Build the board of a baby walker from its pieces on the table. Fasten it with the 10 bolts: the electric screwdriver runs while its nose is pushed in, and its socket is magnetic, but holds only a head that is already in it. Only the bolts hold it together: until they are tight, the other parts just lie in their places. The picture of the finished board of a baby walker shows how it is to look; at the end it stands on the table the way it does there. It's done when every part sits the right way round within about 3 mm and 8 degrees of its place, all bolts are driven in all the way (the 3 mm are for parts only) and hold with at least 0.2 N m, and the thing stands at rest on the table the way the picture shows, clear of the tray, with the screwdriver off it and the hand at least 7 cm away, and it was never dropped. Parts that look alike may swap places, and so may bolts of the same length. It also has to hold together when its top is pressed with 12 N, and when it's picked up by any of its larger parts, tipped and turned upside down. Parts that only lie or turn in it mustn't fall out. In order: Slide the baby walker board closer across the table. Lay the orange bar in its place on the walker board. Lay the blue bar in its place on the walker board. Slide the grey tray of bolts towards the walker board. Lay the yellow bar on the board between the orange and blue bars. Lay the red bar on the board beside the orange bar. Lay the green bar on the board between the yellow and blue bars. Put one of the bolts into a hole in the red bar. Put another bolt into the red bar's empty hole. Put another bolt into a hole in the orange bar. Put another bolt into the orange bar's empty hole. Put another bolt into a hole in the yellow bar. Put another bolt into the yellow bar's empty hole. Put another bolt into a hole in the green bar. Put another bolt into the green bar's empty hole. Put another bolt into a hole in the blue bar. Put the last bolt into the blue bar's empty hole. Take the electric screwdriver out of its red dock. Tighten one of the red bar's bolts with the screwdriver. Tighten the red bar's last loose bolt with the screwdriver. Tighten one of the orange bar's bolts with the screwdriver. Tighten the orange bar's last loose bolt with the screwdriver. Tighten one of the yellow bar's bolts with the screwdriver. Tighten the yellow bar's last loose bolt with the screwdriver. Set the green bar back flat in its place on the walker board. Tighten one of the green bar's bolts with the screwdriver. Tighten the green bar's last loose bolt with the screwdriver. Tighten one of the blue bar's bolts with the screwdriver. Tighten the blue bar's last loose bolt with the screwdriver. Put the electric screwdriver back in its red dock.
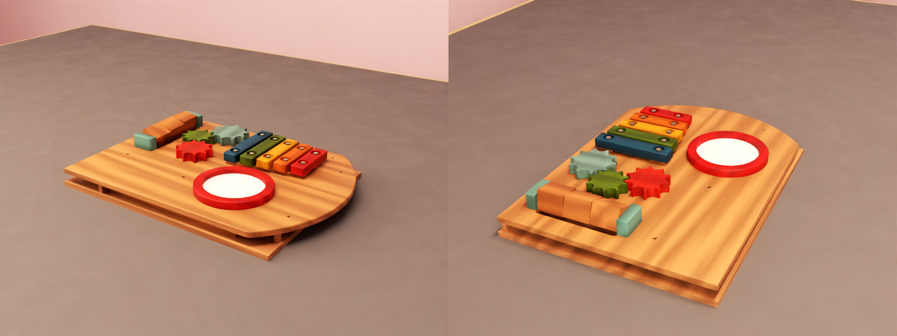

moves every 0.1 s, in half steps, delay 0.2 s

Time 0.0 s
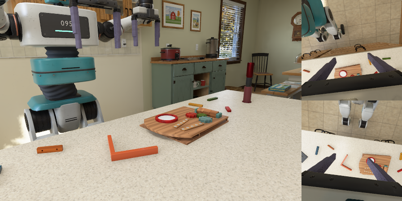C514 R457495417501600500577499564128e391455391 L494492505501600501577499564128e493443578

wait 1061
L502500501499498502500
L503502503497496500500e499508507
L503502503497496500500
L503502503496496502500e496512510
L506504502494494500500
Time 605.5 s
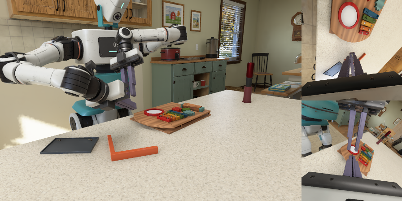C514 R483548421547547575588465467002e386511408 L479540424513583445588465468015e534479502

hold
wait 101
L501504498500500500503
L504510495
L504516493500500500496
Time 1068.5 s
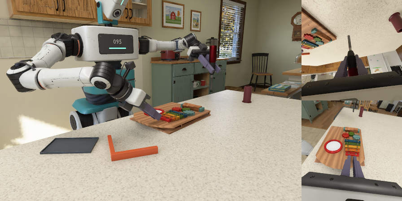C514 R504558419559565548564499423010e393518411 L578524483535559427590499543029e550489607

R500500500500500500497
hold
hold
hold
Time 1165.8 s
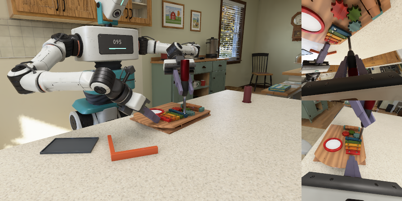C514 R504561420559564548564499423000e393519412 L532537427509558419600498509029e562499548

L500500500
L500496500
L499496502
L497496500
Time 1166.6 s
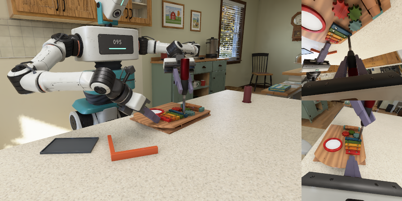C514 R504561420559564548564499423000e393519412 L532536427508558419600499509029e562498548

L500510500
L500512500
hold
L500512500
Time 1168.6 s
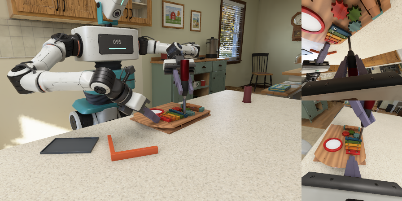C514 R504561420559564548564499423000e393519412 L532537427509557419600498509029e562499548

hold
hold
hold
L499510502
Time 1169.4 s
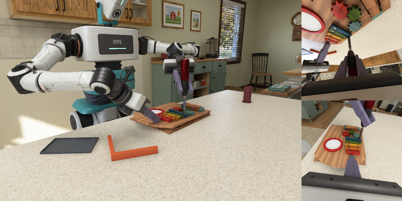C514 R504561420559564548564499423000e393519412 L532537427509558419600498509029e562499548

L497496500
L497498500
L498500499
L500504500
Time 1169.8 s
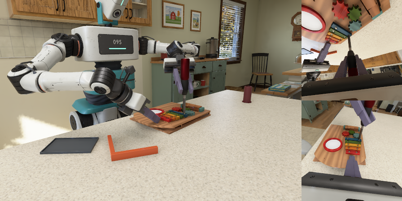C514 R504561420559564548564499423000e393519412 L532536427508559419600499509029e562498548

L500506500
L502508501
L502510501
L502512501
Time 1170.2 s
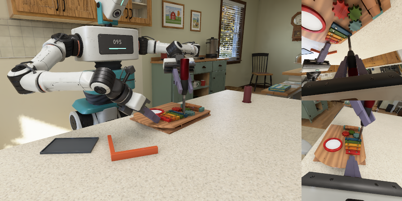C514 R504561420559564548564499423000e393519412 L532536427508558419600499509029e562499548

hold
L500510500
hold
L500510500
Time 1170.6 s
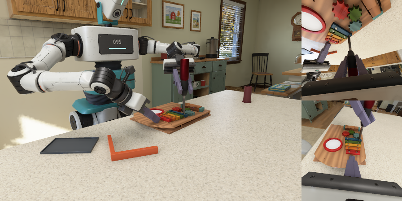C514 R504561420559564548564499423000e393519412 L532537427508558419600499509029e562499548

L501512498
hold
hold
L500512500
hold
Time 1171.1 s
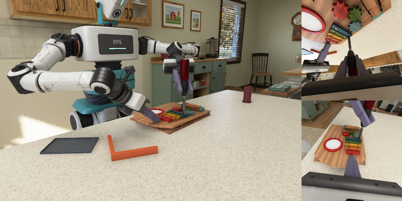C514 R504561420559564548564499423000e393519412 L532537427508558419600499509029e562499548

hold
hold
L500514500
hold
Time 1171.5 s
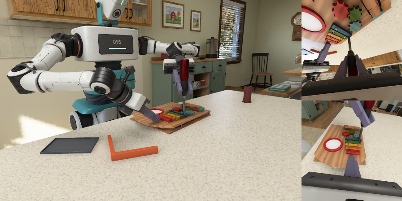C514 R504561420559564548564499423000e393519412 L532537427508558419600498509029e562499548

hold
hold
hold
hold
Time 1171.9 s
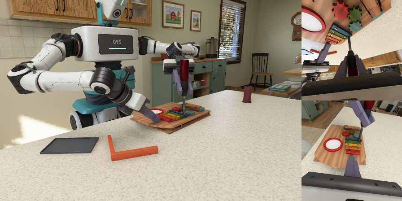C514 R504561420559564548564499423000e393519412 L532537427508558419600498509029e562499548

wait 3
L501512498
L501508498
L503502500
L502498501
L500496500
L500500500
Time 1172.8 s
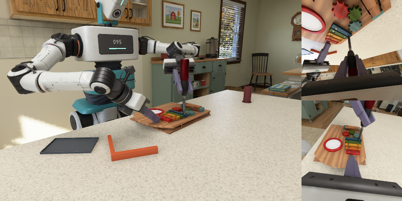C514 R504561420559564548564499423000e393519412 L532536427508558419600499509029e562499548

L501502498
L501504498
L500508500
L497510500
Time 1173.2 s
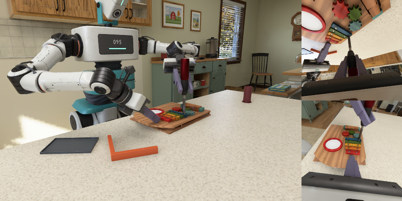C514 R504561420559564548564499423000e393519412 L532536427508558419600499509029e562499548

L497510500
L499510502
hold
hold
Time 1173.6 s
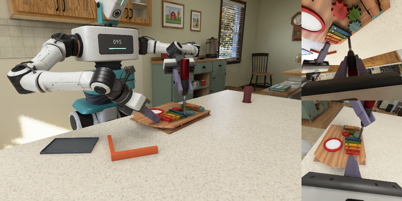C514 R504561420559564548564499423000e393519412 L532537427509558419600498509029e562499548

L500510500
L498510499
hold
L497510500
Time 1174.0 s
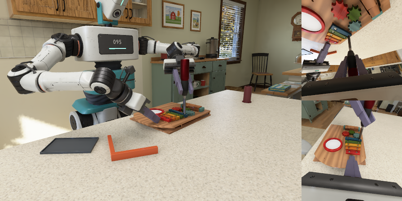C514 R504561420559564548564499423000e393519412 L532537427508558419600498509029e562499548

hold
hold
L498512499
hold
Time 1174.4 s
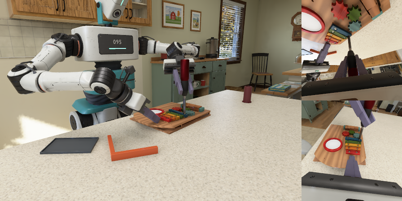C514 R504561420559564548564499423000e393519412 L532537427509558419600498509029e562499548

hold
L497512500
hold
L498512499
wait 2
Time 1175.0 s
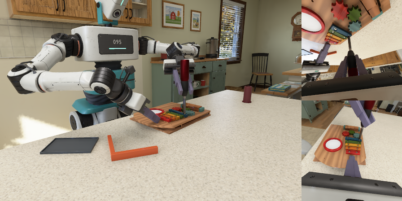C514 R504561420559564548564499423000e393519412 L532537427509558419600498509029e562499548

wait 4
L498508499
L498504499
L500500500
L501496498
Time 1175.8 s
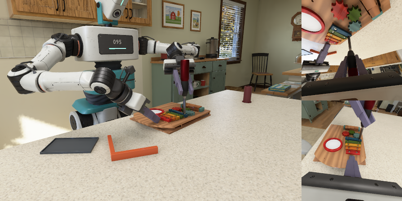C514 R504561420559564548564499423000e393519412 L532537427509558419600498509029e562499548

L500496497
L497496497
L496498499
L498502499
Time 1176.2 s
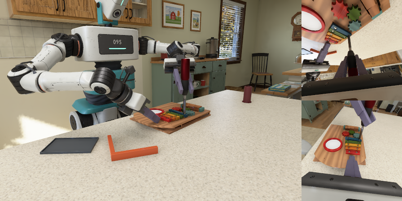C514 R504561420559564548564499423000e393519412 L532536427508559420600499509029e562498548

L500506500
L500508500
L502510501
L502512501
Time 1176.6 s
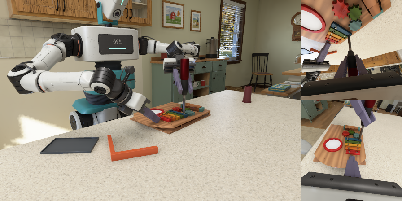C514 R504561420559564548564499423000e393519412 L532536427508558419600499509029e562499548

hold
L499510502
L500510500
L500512500
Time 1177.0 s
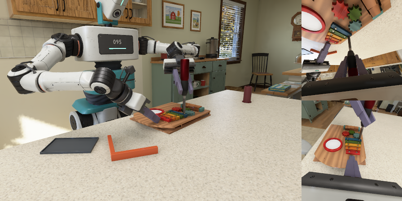C514 R504561420559564548564499423000e393519412 L532537427508558419600499509029e562499548

L501510498
L501510498
hold
hold
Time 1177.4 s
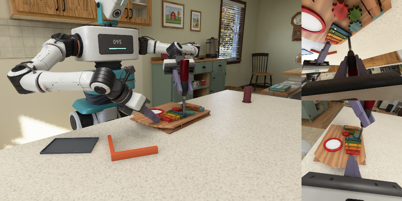C514 R504561420559564548564499423000e393519412 L532537427508558419600499509029e562499548

hold
hold
hold
hold
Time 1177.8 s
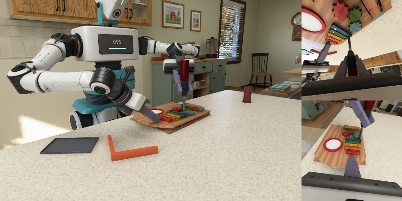C514 R504561420559564548564499423000e393519412 L532538427508558419600499509029e562499548

hold
hold
hold
hold
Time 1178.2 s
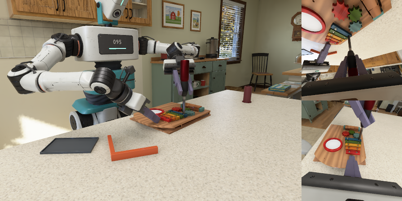C514 R504561420559564548564499423000e393519412 L532538427508558419600499509029e562499548

hold
hold
hold
hold
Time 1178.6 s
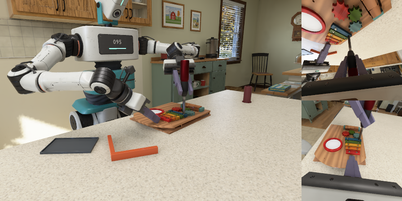C514 R504561420559564548564499423000e393519412 L532538427508558419600499509029e562499548

hold
hold
hold
hold
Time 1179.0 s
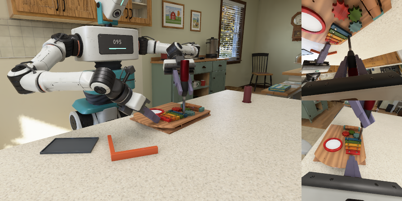C514 R504561420559564548564499423000e393519412 L532538427508558419600499509029e562499548

hold
hold
hold
hold
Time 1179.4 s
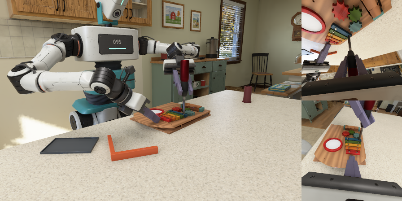C514 R504561420559564548564499423000e393519412 L532538427508558419600499509029e562499548

hold
hold
hold
hold
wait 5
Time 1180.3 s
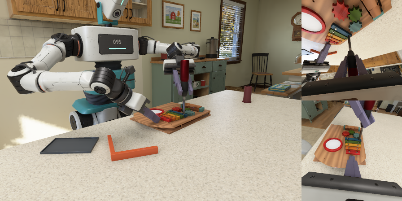C514 R504561420559564548564499423000e393519412 L532538427508558419600499509029e562499548

hold
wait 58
L501508498
L501510498
hold
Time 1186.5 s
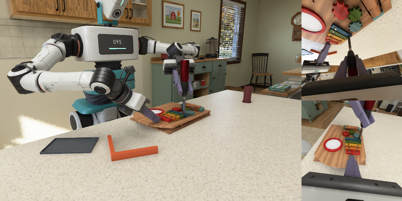C514 R504561420559564548564499423000e393519412 L532538427508558419600499509029e562499548

L501510498
L501510498
hold
L501510498
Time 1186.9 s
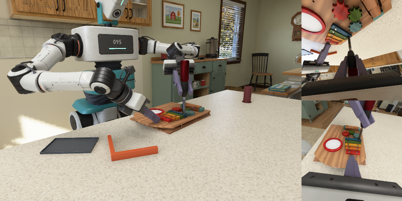C514 R504561420559564548564499423000e393519412 L532538427508558419600499509029e562500548

hold
L500512500
hold
L502510501
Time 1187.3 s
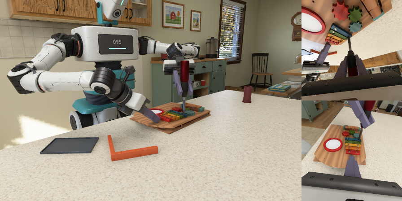C514 R504561420559564548564499423000e393519412 L532538427508558419600499509029e562500548

hold
hold
hold
hold
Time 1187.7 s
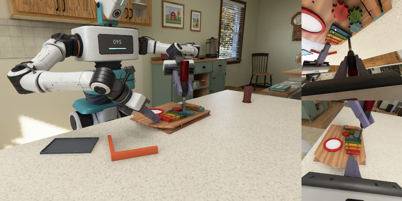C514 R504561420559564548564499423000e393519412 L532538427508558419600499509029e562500548

L502512501
hold
L500512500
L501512498
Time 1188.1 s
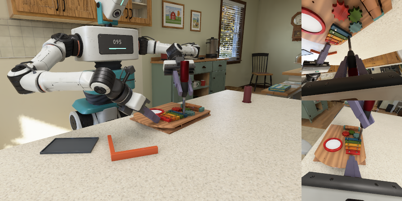C514 R504561420559564548564499423000e393519412 L532538427508558419600499509029e562500548

hold
hold
hold
hold
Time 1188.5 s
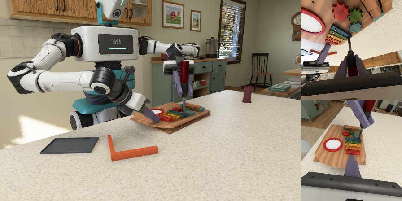C514 R504561420559564548564499423000e393519412 L532539427508558419600499509029e562500548

hold
L500510500
hold
L500512500
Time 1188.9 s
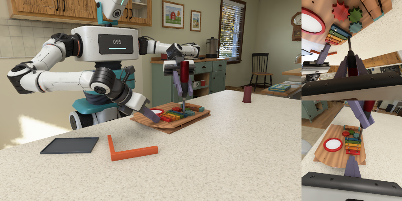C514 R504561420559564548564499423000e393519412 L532539427508558419600499509029e562500548

hold
hold
hold
hold
